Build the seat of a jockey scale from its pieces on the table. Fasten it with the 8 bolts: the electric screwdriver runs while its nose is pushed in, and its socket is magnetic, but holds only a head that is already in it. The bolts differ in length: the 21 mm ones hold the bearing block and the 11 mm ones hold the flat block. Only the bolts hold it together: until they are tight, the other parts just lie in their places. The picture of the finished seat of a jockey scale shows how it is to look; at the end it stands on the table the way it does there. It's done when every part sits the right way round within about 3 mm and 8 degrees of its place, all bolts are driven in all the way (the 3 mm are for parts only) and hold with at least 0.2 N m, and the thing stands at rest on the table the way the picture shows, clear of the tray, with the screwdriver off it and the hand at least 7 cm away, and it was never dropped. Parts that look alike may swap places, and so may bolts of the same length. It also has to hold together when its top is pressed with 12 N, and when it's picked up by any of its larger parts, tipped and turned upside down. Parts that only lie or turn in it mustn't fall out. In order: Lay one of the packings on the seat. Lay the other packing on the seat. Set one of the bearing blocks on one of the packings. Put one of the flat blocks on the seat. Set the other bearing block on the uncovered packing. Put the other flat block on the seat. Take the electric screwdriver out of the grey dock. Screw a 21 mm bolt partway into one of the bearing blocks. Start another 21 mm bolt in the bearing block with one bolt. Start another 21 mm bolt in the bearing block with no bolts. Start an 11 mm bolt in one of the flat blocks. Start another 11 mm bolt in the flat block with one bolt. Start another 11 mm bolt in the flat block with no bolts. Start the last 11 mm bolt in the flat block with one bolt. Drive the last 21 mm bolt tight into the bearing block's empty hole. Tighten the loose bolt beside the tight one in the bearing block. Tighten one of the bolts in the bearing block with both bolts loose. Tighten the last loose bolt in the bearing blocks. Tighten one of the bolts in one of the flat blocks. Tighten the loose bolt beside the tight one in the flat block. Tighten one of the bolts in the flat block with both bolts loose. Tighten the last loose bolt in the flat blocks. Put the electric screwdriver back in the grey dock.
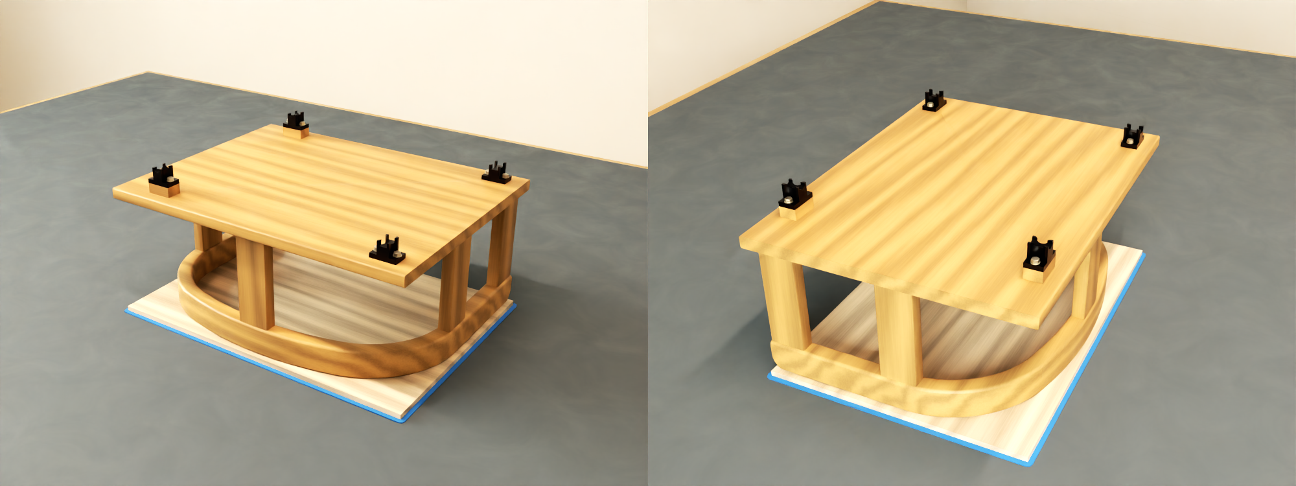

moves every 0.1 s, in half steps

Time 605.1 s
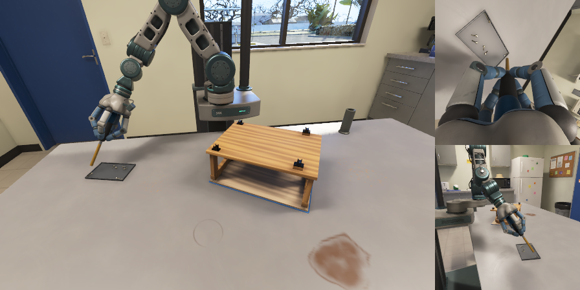C530 R388575409460580455410457505018t500481655i519500655m500518655r481500655e462473450

R463464471530502473500t501520488i465499474m504469479r532499478
R462466467530500473500t501520488i465499474m504469479r532499478
R460470467532500473500t501520488i465499474m504469479r532499478
R459474465532500475500t501520488i465499474m504469479r532499478
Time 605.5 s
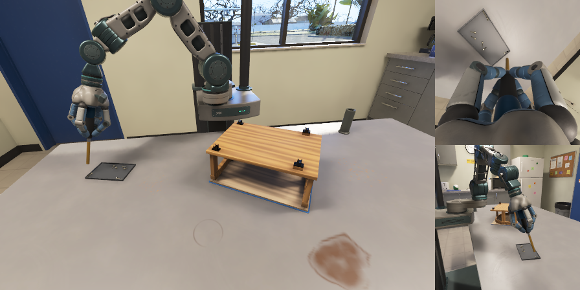C530 R380569403478594476403477498018t500482655i519500655m500518655r481500655e457474442

R459478463531500475500t501520488i465499474m504469479r532499478
R459482465529500476500t501520488i465499474m504469479r532499478
R461488469529500476500t501520488i465499474m504469479r532499478
R473492476522500482500t501520488i465499474m504469479r532499478
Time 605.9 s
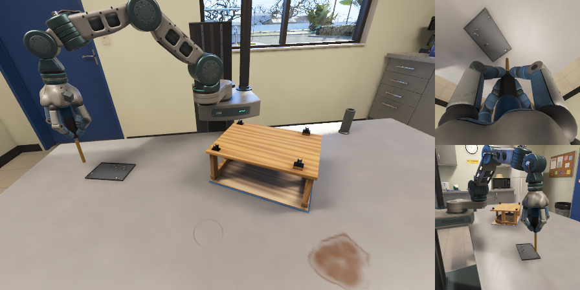C530 R372566397496600497400496495018t500482655i519500655m500518655r481500655e440484432

R483494484513500488500t501520488i465499474m504469479r532499478
Rt501520488i465499474m504469479r532499478
R498498499t501520488i465499474m504469479r532499478
Rt501520488i465499474m504469479r532499478
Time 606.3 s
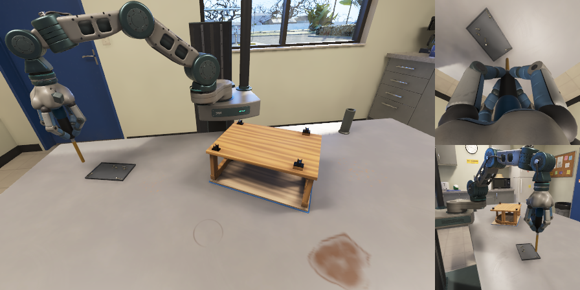C530 R371565395500600501400500495018t500482655i519500655m500518655r481500655e434488429

Rt501520488i465499474m504469479r532499478
Rt501520488i465499474m504469479r532499478
Rt501520488i465499474m504469479r532499478
Rt501520488i465499474m504469479r532499478
Rt501520488i465499474m504469479r532499478
Rt501520488i465499474m504469479r532499478
Rt501520488i465499474m504469479r532499478
Rt501520488i465499474m504469479r532499478
Rt501520488i465499474m504469479r532499478
Rt501520488i465499474m504469479r532499478
Rt501520488i465499474m504469479r532499478
Rt501520488i465499474m504469479r532499478
Rt501520488i465499474m504469479r532499478
Rt501520488i465499474m504469479r532499478
Rt501520488i465499474m504469479r532499478
Rt501520488i465499474m504469479r532499478
Rt501520488i465499474m504469479r532499478
Rt501520488i465499474m504469479r532499478
Rt501520488i465499474m504469479r532499478
Rt501520488i465499474m504469479r532499478
Rt501520488i465499473m504469479r532499477
Rt501520488i465499473m504469479r532499477
Rt501520488i465499473m504469479r532499477
Rt501520488i465499474m504469479r532499478
Rt501520488i465499474m504469479r532499478
Rt501520488i465499473m504469479r532499477
Rt501520488i465499473m504469479r532499477
Rt501520488i465499473m504469479r532499477
Rt501520488i465499473m504469479r532499477
Rt501520488i465499473m504469479r532499477
Rt501520488i465499473m504469479r532499477
Rt501520488i465499473m504469479r532499477
Rt501520488i465499473m504469479r532499477
Rt501520488i465499473m504469479r532499477
Rt501520488i465499473m504469479r532499477
Rt501520488i465499473m504469479r532499477
Rt501520488i465499473m504469479r532499477
Rt501520488i465499473m504469479r532499477
Rt501520488i465499473m504469479r532499477
Rt501520488i465499473m504469479r532499477
Rt501520488i465499473m504469479r532499478
Rt501520488i465499473m504469479r532499478
Rt501520488i465499473m504469479r532499478
Rt501520488i465499473m504469479r532499477
Rt501520488i465499473m504469479r532499477
Rt501520488i465499473m504469479r532499478
Rt501520488i465499473m504469479r532499478
Rt501520488i465499473m504469479r532499478
Rt501520488i465499473m504469479r532499477
Rt501520488i465499473m504469479r532499477
Rt501520488i465499473m504469479r532499478
Rt501520488i465499473m504469479r532499478
Rt501520488i465499473m504469479r532499478
Rt501520488i465499473m504469479r532499477
Rt501520488i465499473m504469479r532499477
Rt501520488i465499473m504469479r532499478
Rt501520488i465499473m504469479r532499478
Rt501520488i465499473m504469479r532499478
Rt501520488i465499473m504470479r532499477
Rt501520488i465499473m504470479r532499477
Rt501520488i465499473m504469479r532499477
Rt501520488i465499473m504469480r532499478
Rt501520488i465499473m504470480r532499478
R500498500500504500500t501520488i465499473m504470479r532499478
R502500499500514500500t501520488i465499473m504470479r532499477
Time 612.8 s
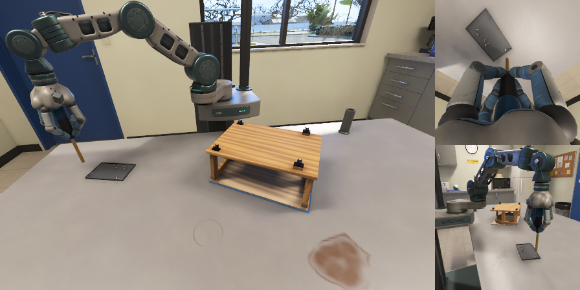C530 R371565395500600501400500497018t500482655i519500655m500518655r481500655e434488429

R504504501500532500500t501520488i465499473m504470480r532499478
R509508504500550500500t501520488i465499473m504470480r532499478
R512512505500566500500t501520488i465499473m504470480r532499478
R513512503500578500500t501520488i465499473m504470480r532499478
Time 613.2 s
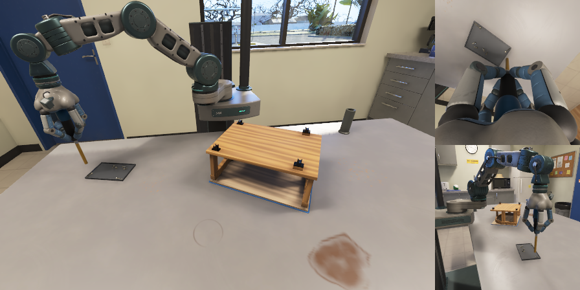C530 R373568396500600501407500538018t500482655i519500655m500518655r481500655e435489428

R515512502500582500500t501520488i465499473m504470480r532499478
R515514502500582500500t501520488i465499473m504470480r532499478
R515512502500580500500t501520488i465499473m504470480r532499478
R513512503500574500500t501520488i465499473m504470480r532499478
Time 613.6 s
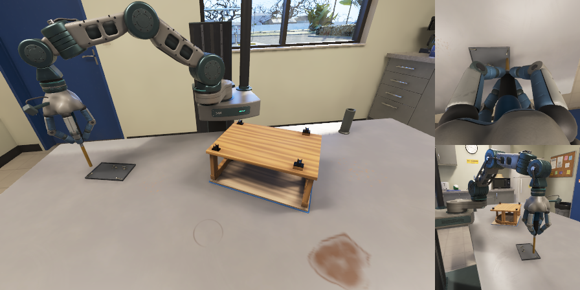C530 R376571396501600500446500584018t500482655i519500655m500518655r481500655e438489428

R509512504500558500500t501520488i465499473m504470480r532499478
R506512500500538500500t501520488i465499473m504470480r532499478
R504508501501520502500t501520488i465499473m504470480r532499478
Rt501520488i465499473m504470480r532499478
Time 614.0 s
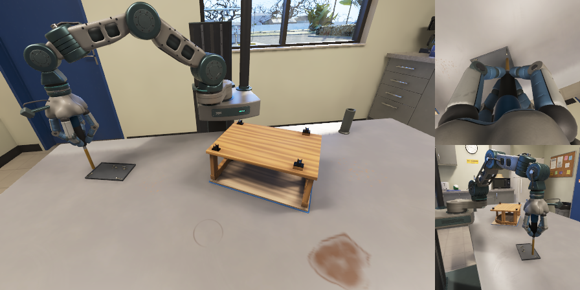C530 R377573396500600500468500595018t500482655i519500655m500518655r481500655e439489428

R502498499500502500500t501520488i465499473m504470480r532499478
Rt501520488i465499473m504470480r532499478
Rt501520488i465499473m504470480r532499478
Rt501520488i465499473m504470480r532499478
Rt501520488i465499473m504470480r532499478
Rt501520488i465499473m504470480r532499478
Rt501520488i465499473m504470480r532499478
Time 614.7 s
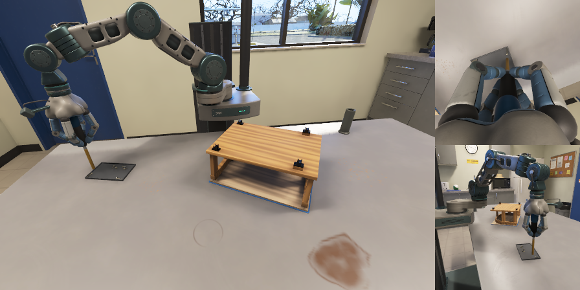C530 R377573396500600500469500595018t500482655i519500655m500518655r481500655e439489428

Rt501520488i465499473m504470480r532499478
Rt501520488i465499473m504470480r532499478
Rt501520488i465499473m504470480r532499478
Rt501520488i465499473m504470480r532499478
Rt501520488i465499473m504470480r532499478
Rt501520488i465499473m504470480r532499478
Rt501520488i465499473m504470480r532499478
Rt501520488i465499473m504470480r532499478
Rt501520488i465499473m504470480r532499478
Rt501520488i465499473m504470480r532499478
Rt501520488i465499473m504470480r532499478
Rt501520488i465499473m504470480r532499478
Rt501520488i465499473m504470480r532499478
Rt501520488i465499473m504470480r532499478
Rt501520488i465499473m504470480r532499478
Rt501520488i465499473m504470480r532499478
Rt501520488i465499473m504470480r532499478
Rt501520488i465499473m504470480r532499478
Rt501520488i465499473m504470480r532499478
Rt501520488i465499473m504470480r532499478
Rt501520488i465499473m504470480r532499478
Rt501520488i465499473m504470480r532499478
Rt501520488i465499473m504470480r532499478
Rt501520488i465499473m504470480r532499478
Rt501520488i465499473m504470480r532499478
Rt501520488i465499473m504470480r532499478
Rt501520488i465499473m504470480r532499478
Rt501520488i465499473m504470480r532499478
Rt501520488i465499473m504470480r532499478
Rt501520488i465499473m504470480r532499478
Rt501520488i465499473m504470480r532499478
R500498500t501520488i464499473m504470480r532499478
R496500495t501520488i464499473m504470480r532499478
R493502489t501520488i464499473m504470480r532499478
R491506484t501520488i465499473m504470480r532499478
R492506486t501520488i464499473m504470480r532499478
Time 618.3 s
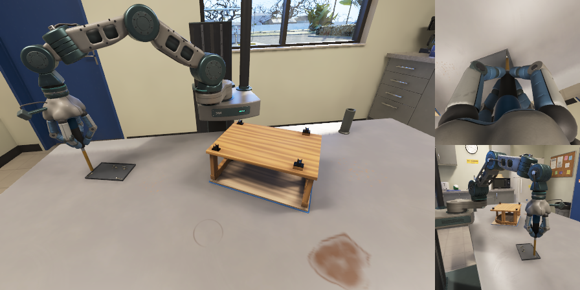C530 R376574394500600500469500595018t500482655i519500655m500518655r481500655e437491426

R496506493t501520488i464499473m504470480r532499478
R499502498t501520488i464499473m504470480r532499478
R500500500t501520488i464499473m504470480r532499478
Rt501520488i464499473m504470480r532499478
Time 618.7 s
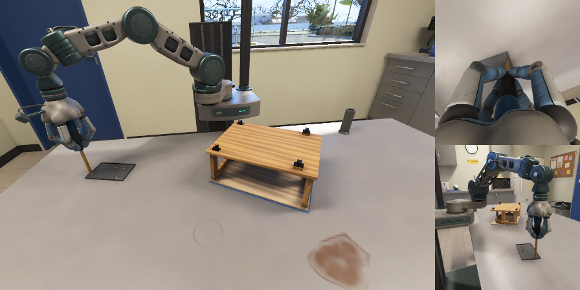C530 R375576393500600500469500595018t500482655i519500655m500518655r481500655e437492426

Rt501520488i464499473m504470480r532499478
Rt501520488i464499473m504470480r532499478
Rt501520488i464499473m504470480r532499478
R500500500t501520488i464499473m504470480r532499478
R500502500t501520488i464499473m504470480r532499478
R502502499t501520488i464499473m504470480r532499478
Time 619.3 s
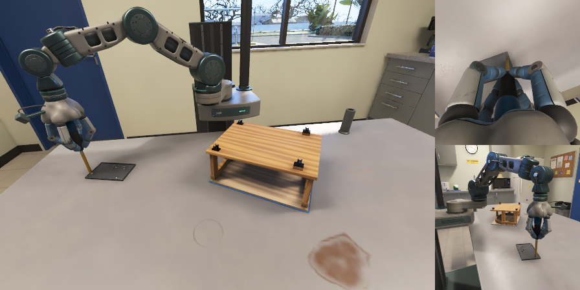C530 R375576393500600500469500595018t500482655i519500655m500518655r481500655e436492426

R502504499t501520488i464499473m504470480r532499478
R500504500t501520488i464499473m504470480r532499478
Rt501520488i464499473m504470480r532499478
Rt501520488i464499473m504470480r532499478
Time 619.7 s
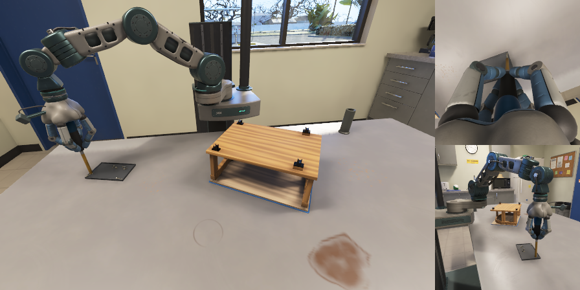C530 R375576393500600500469500595018t500482655i519500655m500518655r481500655e436492426

Rt501520488i464499473m504470480r532499478
R500502500t501520488i464499473m504470480r532499478
Rt501520488i464499473m504470480r532499478
Rt501520488i464499473m504470480r532499478
Rt501520488i464499472m504470480r532499478
Rt501520488i464499472m504470480r532499478
Rt501520488i464499472m504470480r532499478
Rt501520488i464499473m504470480r532499478
Rt501520488i464499473m504470480r532499478
Rt501520488i464499472m504470480r532499478e495492504
R502504501500504500500t501520488i464499472m504470480r532499478
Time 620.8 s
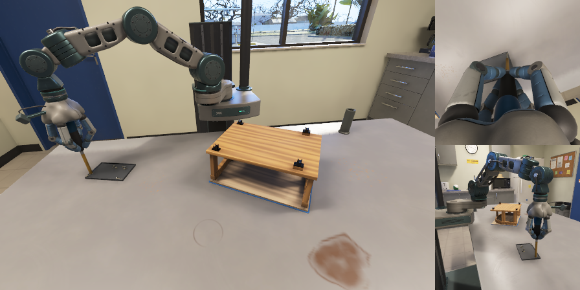C530 R376576393500600500469500595018t500482655i519500655m500518655r481500655e436492426

R505502503498516501500t501520488i464499472m504470480r532499478
R511502501498528501500t501520488i464499472m504470480r532499478
R512502499500538500500t501520488i464499472m504470480r532499478
R508502498502538499500t501520488i464499472m504470480r532499478
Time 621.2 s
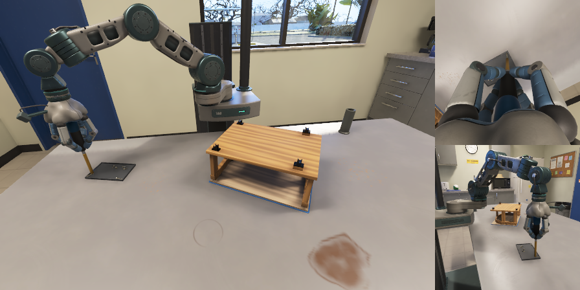C530 R377576393500600499487501599018t500482655i519500655m500518655r481500655e438490427

R503496497502524499500t501520488i464499472m504470480r532499478
R499490496500508500500t501520488i464499472m504470480r532499478
R499486496t501520488i464499472m504470480r532499478
R500486500t501520488i464499472m504470480r532499478
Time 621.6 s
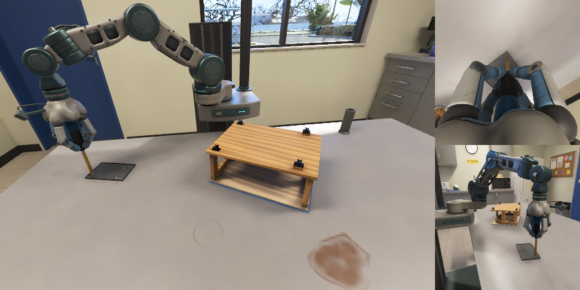C530 R377575393500600500498500600018t500482655i519500655m500518655r481500655e438490426

R504490505497500503500t501520488i464499472m504470480r532499478
R509494512492500508500t501520488i464499472m504470480r532499478
R522496521483498515500t501520488i464499472m504470480r532499478
R533500530475498523500t501520488i464499472m504470480r532499478
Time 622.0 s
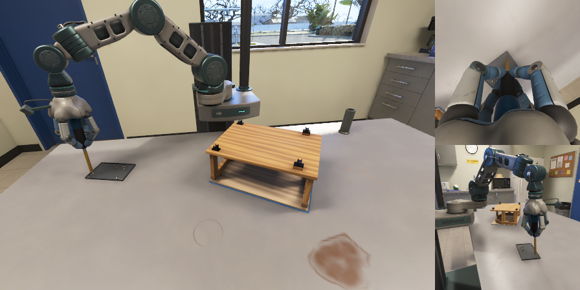C530 R379574395493600493497506600018t500482655i519500655m500518655r481500655e444485430

R537502536472498526500t501520488i464499472m504470480r532499478
R537504536472498526500t501520488i464499472m504470480r532499478
R533508537472498526500t501520488i464499472m504470480r532499478
R532512535472498528500t501520488i464499472m504470480r532499478
